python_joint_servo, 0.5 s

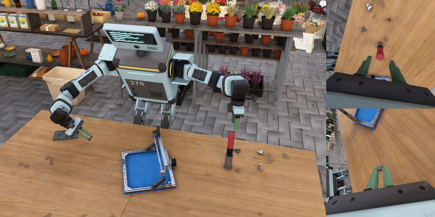R joints 93 38 -58 69 -72 88 -40, 578 -198 68, -21 67 -72, 85 -24 -47, 13. L joints 132 53 -67 36 67 -113 -96, 549 627 282, 0 0 -100, 97 26 1, 50. Torso joints 352. Base. Camera 1898 658 1190, -81 -24 -53, -28 96 -2
right.servo_j([1.623, 0.659, -1.009, 1.197, -1.253, 1.540, -0.702])
right.gripper.move(0.013)
left.servo_j([2.304, 0.923, -1.171, 0.623, 1.176, -1.980, -1.669])
left.gripper.move(0.050)
torso.move(0.352)
base.move(0.000, 0.000, 0.000)

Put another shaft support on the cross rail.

right.servo_j([1.705, 0.519, -0.996, 0.876, -1.298, 1.711, -1.520])
right.gripper.move(0.000)
left.servo_j([2.303, 0.926, -1.169, 0.629, 1.178, -1.980, -1.667])
